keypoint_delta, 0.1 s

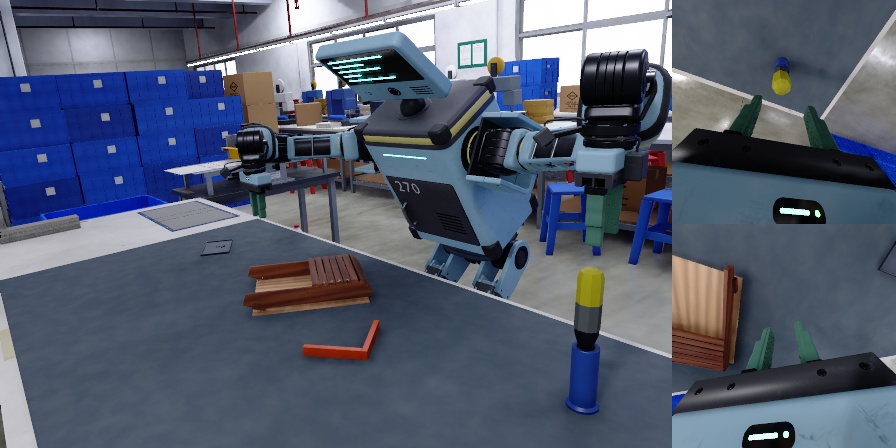R -254 340 1418, 0 100 1, -60 -1 80, 30. L 363 225 676, 0 100 1, 70 0 72, 59. Base. Camera 513, -2 27 96, 100 8 0

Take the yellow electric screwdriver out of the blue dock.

R500500500 L503510494505500503497500494
